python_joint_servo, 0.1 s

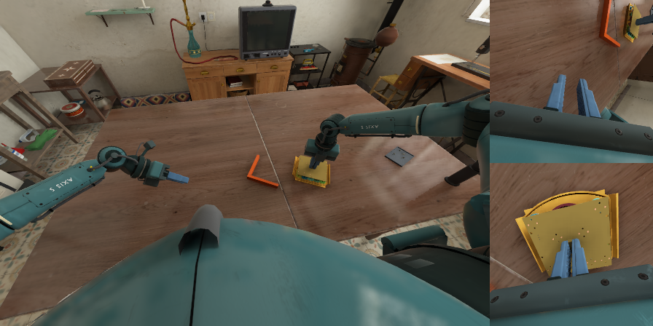R joints 89 56 -124 85 -88 56 58, 466 -380 41, 0 -1 -100, -50 -87 1, 5. L joints 51 50 -70 91 -73 55 -8, 460 137 94, 0 -71 -71, -50 -61 61, 20. Torso joints 416. Base. Camera 104 -15 579, 62 -12 -77, -20 -98 0
right.servo_j([1.561, 0.974, -2.169, 1.479, -1.535, 0.971, 1.021])
right.gripper.move(0.005)
left.servo_j([0.885, 0.875, -1.215, 1.593, -1.268, 0.968, -0.136])
left.gripper.move(0.020)
torso.move(0.416)
base.move(0.000, 0.000, 0.000)

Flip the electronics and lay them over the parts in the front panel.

right.servo_j([1.555, 0.971, -2.169, 1.475, -1.535, 0.967, 1.020])
right.gripper.move(0.000)
